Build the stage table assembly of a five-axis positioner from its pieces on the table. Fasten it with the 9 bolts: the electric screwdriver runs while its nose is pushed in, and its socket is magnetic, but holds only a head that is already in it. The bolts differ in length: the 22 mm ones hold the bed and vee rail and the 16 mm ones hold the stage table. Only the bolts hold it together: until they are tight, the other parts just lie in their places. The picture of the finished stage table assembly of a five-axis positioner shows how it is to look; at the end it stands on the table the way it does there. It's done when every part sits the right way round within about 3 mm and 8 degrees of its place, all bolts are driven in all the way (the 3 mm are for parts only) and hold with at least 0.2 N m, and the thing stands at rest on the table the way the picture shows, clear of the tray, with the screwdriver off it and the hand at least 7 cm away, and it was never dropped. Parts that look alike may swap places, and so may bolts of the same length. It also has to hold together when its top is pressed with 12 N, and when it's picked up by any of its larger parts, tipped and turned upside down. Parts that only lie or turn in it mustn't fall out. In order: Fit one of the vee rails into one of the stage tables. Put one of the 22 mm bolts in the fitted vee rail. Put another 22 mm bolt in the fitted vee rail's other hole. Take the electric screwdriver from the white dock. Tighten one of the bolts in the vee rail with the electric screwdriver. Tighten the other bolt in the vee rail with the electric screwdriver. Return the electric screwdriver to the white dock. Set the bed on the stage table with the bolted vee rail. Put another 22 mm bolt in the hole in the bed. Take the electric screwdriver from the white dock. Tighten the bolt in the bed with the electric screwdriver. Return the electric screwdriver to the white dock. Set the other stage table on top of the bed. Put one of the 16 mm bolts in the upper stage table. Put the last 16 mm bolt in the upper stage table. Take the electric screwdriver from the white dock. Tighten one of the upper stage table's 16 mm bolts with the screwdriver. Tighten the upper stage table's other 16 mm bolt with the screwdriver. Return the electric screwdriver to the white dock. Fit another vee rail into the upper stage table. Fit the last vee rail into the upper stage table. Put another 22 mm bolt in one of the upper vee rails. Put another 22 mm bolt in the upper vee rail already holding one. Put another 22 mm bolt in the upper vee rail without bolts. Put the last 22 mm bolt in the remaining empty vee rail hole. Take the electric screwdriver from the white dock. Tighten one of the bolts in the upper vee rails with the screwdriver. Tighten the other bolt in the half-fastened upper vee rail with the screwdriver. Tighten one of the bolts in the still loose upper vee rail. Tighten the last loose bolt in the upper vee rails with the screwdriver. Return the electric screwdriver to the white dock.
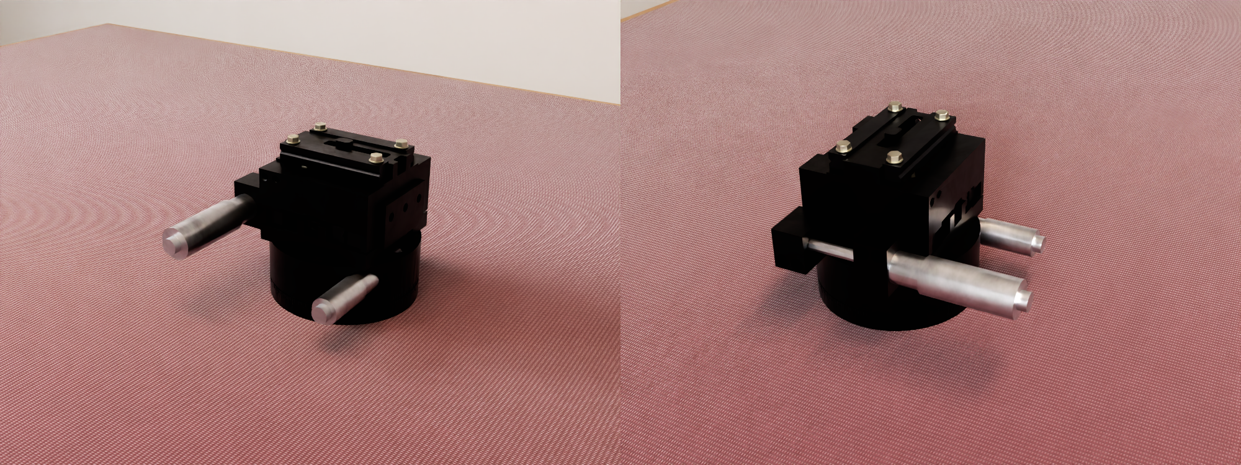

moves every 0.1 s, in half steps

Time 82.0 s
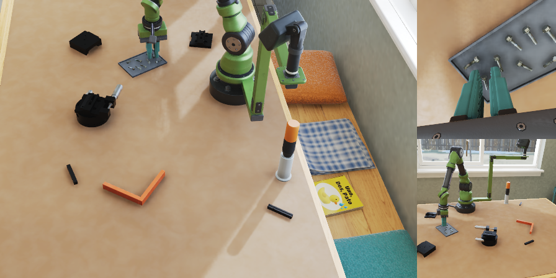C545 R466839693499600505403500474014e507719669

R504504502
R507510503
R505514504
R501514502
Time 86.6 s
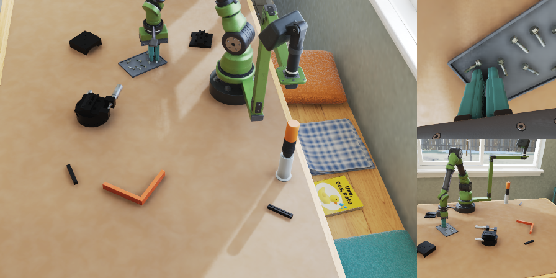C545 R466843694499600505403500474008e505721670

R502492499
R496478498
R489456491496502498500
R477440480491504497500
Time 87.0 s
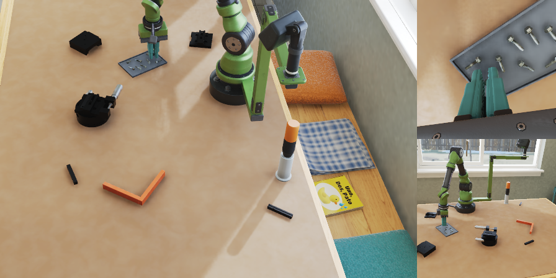C545 R466838693500600504403501475008e508719669

R462434465485504496500
R449438450478506493500
R441446436471506493500
R436454430466506492500
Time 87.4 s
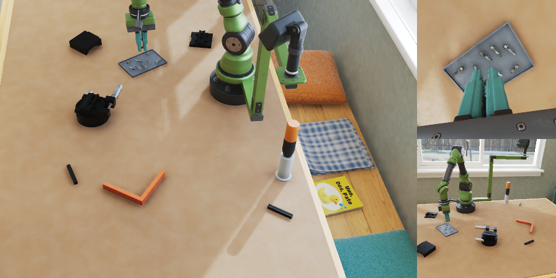C545 R455824682504599489402501479008e509718667

R433460425464506493500
R434466419461506492500
R439470413459506493500
R443474411458506495500e460528522
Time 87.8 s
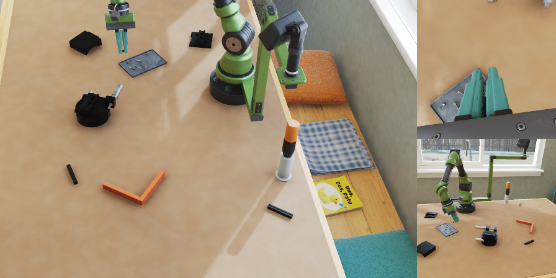C545 R441817665508592461402502482008e500723670

R443478408456506496500
R446484409456508496500
R450488408455508497500
R455492407452506496500
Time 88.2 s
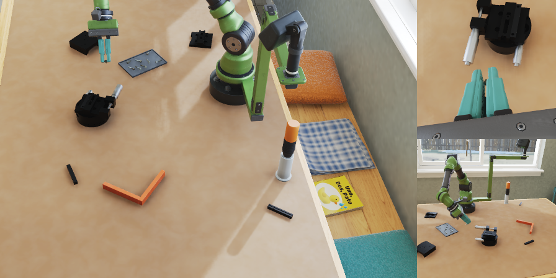C545 R429813645509574433401500487008e491730674

R457496406450506497500
R460498404451508499500
R465502401451508499500
R469506403451508499500
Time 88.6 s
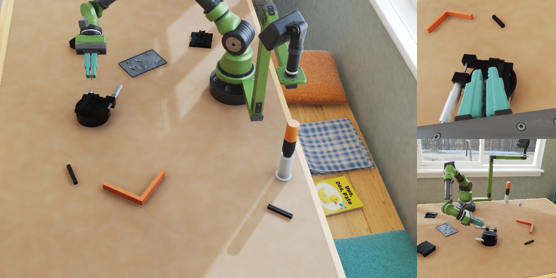C545 R421812624506545411400498492008e481741677

R475516413457508500500
R482524430466508499500
R489528455478506500500
R496526476488504501500
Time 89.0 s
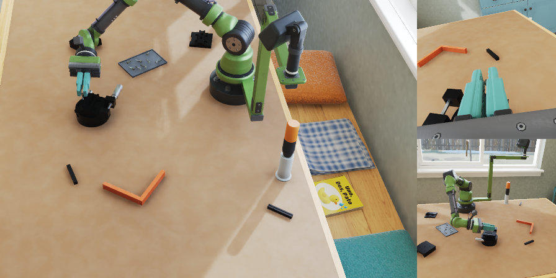C545 R417815610503521402400497497008e473753679

R501520490
R501514497
R500510500
hold
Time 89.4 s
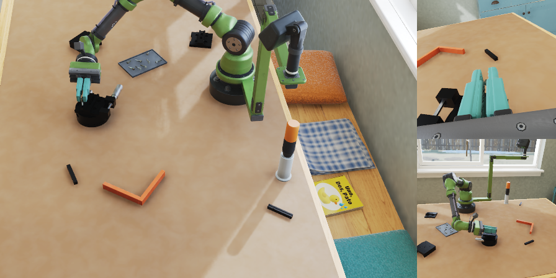C545 R416819608501518402400497498008e471756679

R500504500
hold
R500502500
hold
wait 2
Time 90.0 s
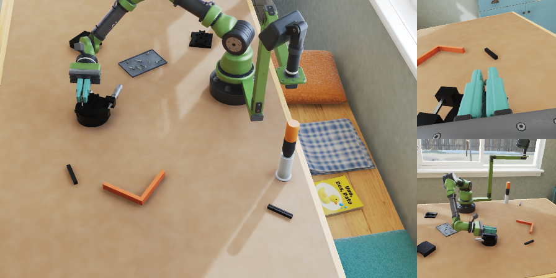C545 R416819608501518402400497498008e471756679

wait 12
R500502500
R500504500
R500504500
R501504502
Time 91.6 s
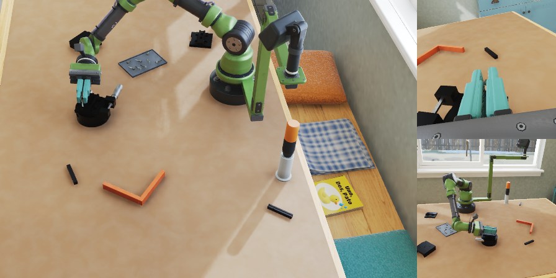C545 R416820608501518402400497498008e471757679

R501504502
R500504500
hold
R500502500
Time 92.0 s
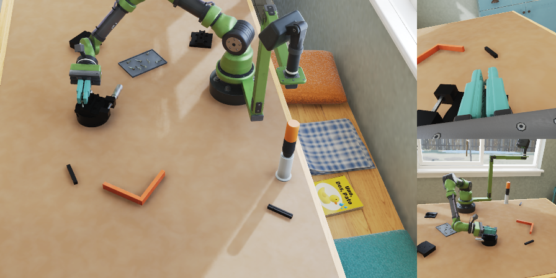C545 R416821608501518402400497498008e471757679

R500502500
R500504500
hold
R500504500
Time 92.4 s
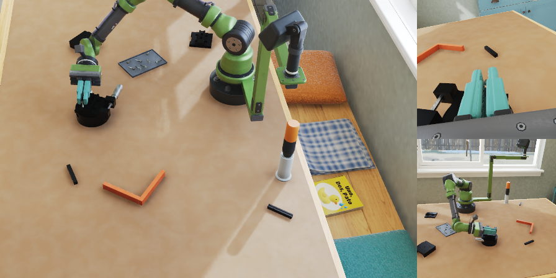C545 R416821608501518402400497498008e471758679

R500508500
R499510498e496514508
R499510498
R498508501
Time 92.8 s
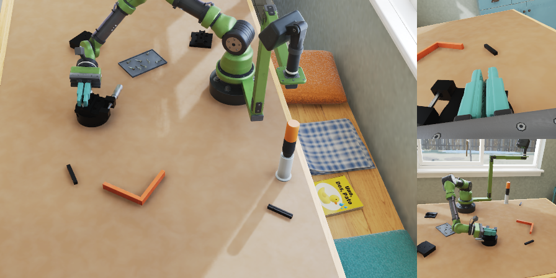C545 R416824608501518402400497498008e470760680

hold
hold
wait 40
R500500500498500501514
R500500500498500501505
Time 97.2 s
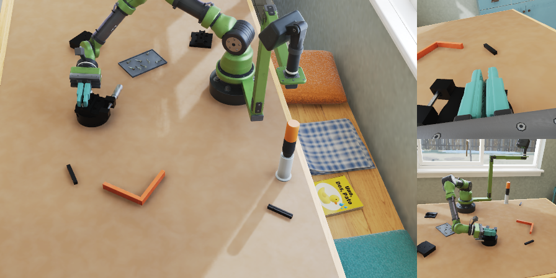C545 R416824608501518402400496498008e470760680

hold
hold
hold
hold
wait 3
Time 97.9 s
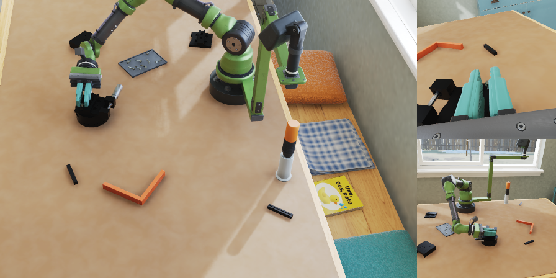C545 R416824608501518402400496498013e470760680

hold
R501498502
R501492502
R501484504503498501500
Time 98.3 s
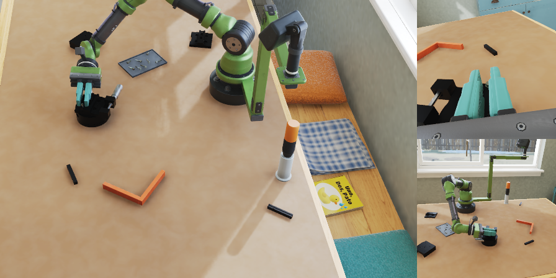C545 R416824608501518402400496498013e470760680

R503474512507498500500
R510472529517496501500
R520474554529492504500
R528480575539488505500
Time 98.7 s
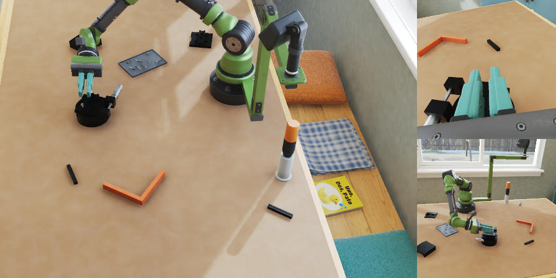C545 R418818615504530405400495494013e475750680

R536486589548486507500
R542494595550486507500
R547498599552486509500
R550502599552486509500
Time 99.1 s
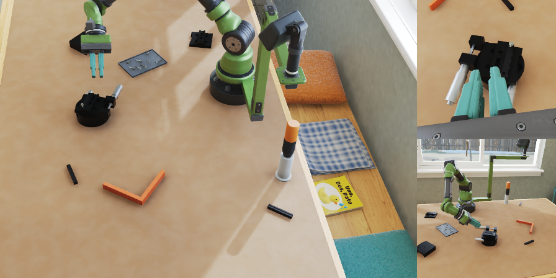C545 R427816635510562422402494483013e486736676

R548506598550488510500
R551510594547488509500
R555512593547486509500
R558516591547486509500
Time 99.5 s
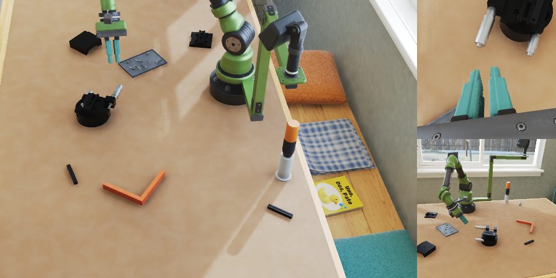C545 R438817655510586450404495472013e497725672

R559522588546488510500
R562530586543488510500
R563536583540486509500
R558544576536486510500
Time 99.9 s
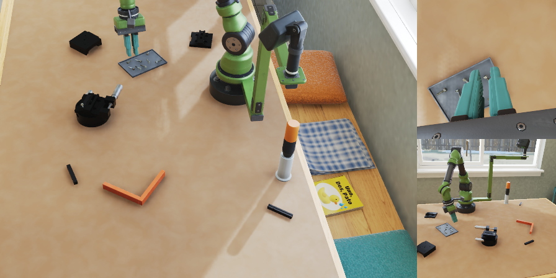C545 R450822671507597476407497463013e507719668

R553554565531488510500
R545558549524492508500
R530554530518494505500
R517546518509496503500
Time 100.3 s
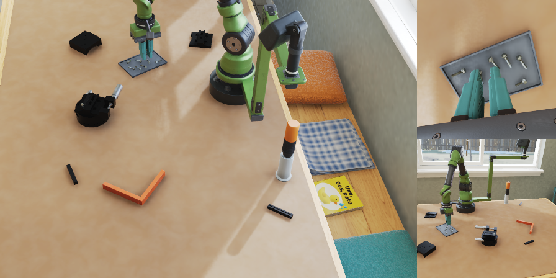C545 R461833684501600497410500456013e508719667

R506532508
R502518503
R500508500502500499500
hold
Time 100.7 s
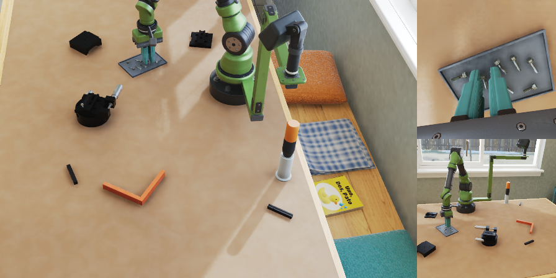C545 R462840685500600500411500455013e506720668

R500500500
hold
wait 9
R501502502
R504504502
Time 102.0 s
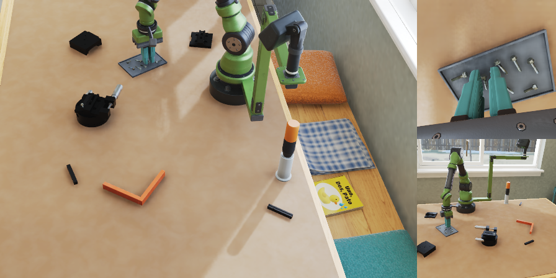C545 R462840686500600501411501455013e505720668

R507510503
R506512501
R503512501
R500512500
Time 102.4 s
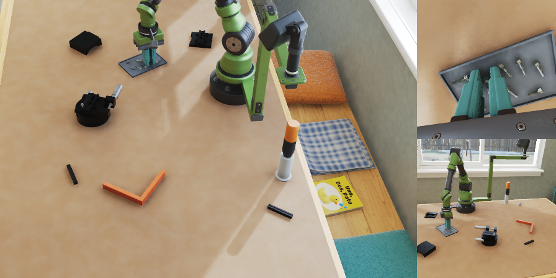C545 R463842686500600500411500455013e504721669

R500508500
R500504500
hold
R500502500500500500487
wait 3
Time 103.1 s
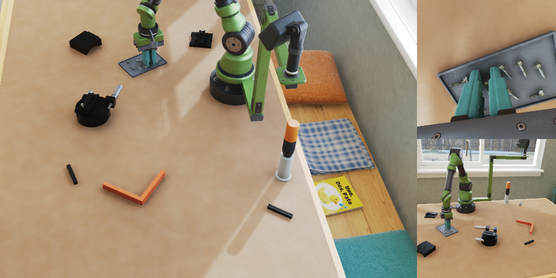C545 R463843686500600500411500455013e503721669

hold
hold
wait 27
R500496500
R502486499
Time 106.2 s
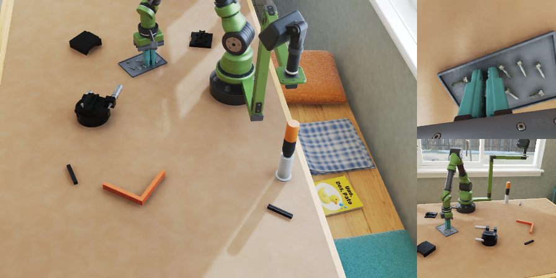C545 R463843686500600500411501455008e504721669

R497466495494502499500
R491446487489504498500
R477434472479506497500
R463430455467510493500
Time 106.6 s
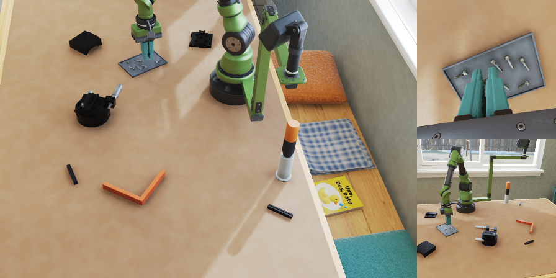C545 R461832683501600492409498458008e509718668

R452436439456512491500
R445446429450514493500
R438458421444516492500e463526539
R434466416443516490500
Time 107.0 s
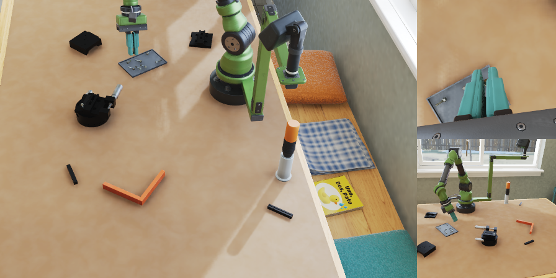C545 R449820668505590457405490469008e505721673

R438472414443516490500
R439478413442516493500
R439482413442518493500
R441484412443518490500
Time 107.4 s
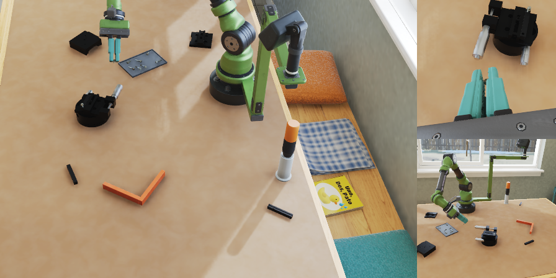C545 R435815649503564423402487486008e494730681

R445490411443518490500
R447496410444516492500
R452506417450516493500
R460516426456514491500
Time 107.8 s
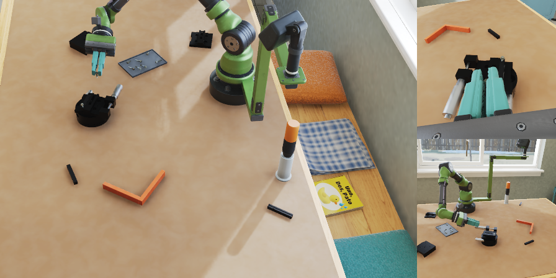C545 R425813633497533406400491500008e483743686

R472522447468510495500
R484526470482506498500
R493524486492504498500
R498518494
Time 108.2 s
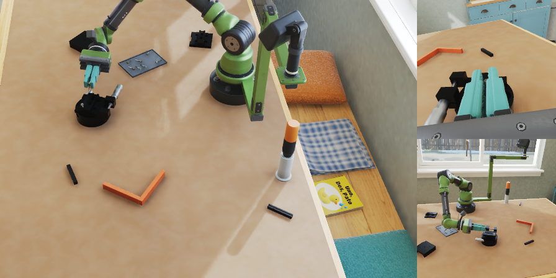C545 R419818623491512401400495508008e477753688

R499512498
R500508500
hold
R500504500
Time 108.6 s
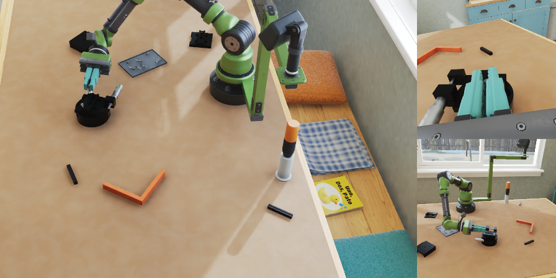C545 R419820623491512401401495509008e476755688

R500504500
hold
hold
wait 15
R501502502
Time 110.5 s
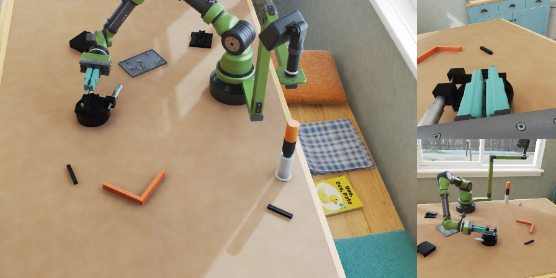C545 R419820623491513401400495509008e476755688

hold
R500504500
R500504500
R500504500
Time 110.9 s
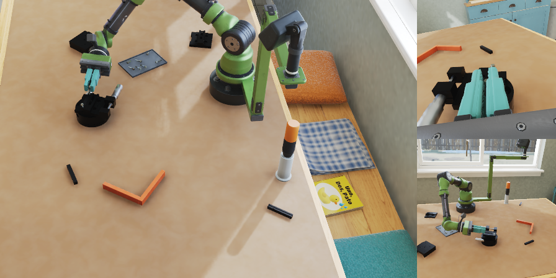C545 R420821623491512401400495509008e476755688

hold
R500502500
R500502500
R500504500
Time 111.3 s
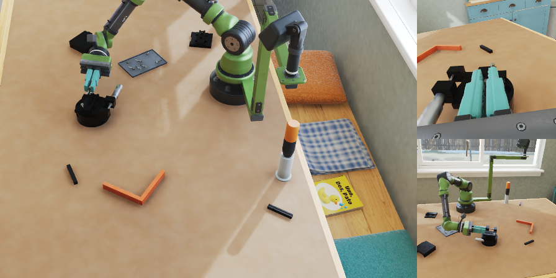C545 R420821623491512401400495509008e476756688

hold
R500504500
R499506498
R499508498
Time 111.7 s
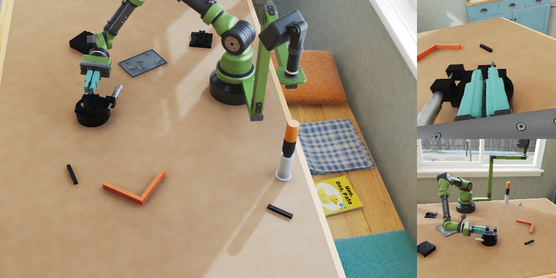C545 R419823623491513401400495509008e475756688

R500508500
R500508500
hold
hold
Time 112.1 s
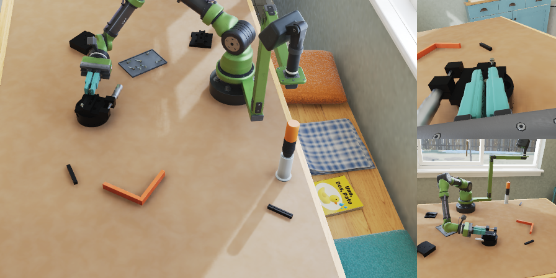C545 R419824623491513401400495509008e475758688

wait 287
R500500500500500500514
R500500500500500500505
hold
hold
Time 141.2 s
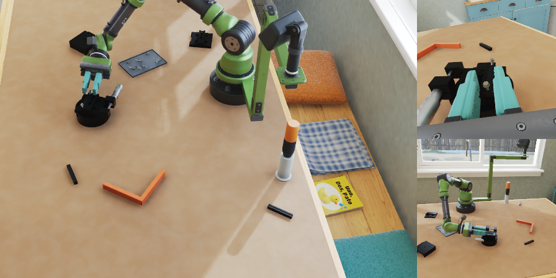C545 R419824623491513401400495509022e475758688

hold
hold
R500498500
R500492500
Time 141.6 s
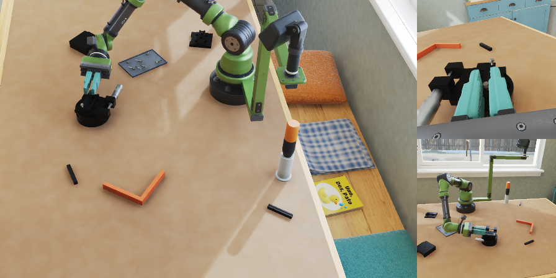C545 R419824623491513401400495509013e475757688

R501480497
R503462491502496503500
R508448476506492506500
R515442454511488509500
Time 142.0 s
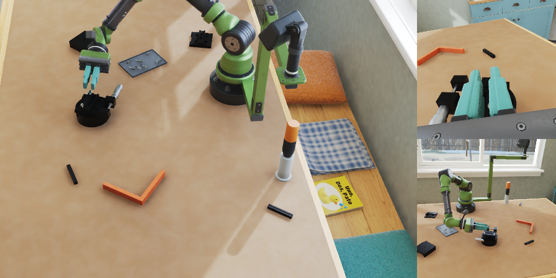C545 R420816621493514401400493506013e477751686

R524444436514482514503
R536452425517478518500
R545460419521476520509
R548468417522474522500
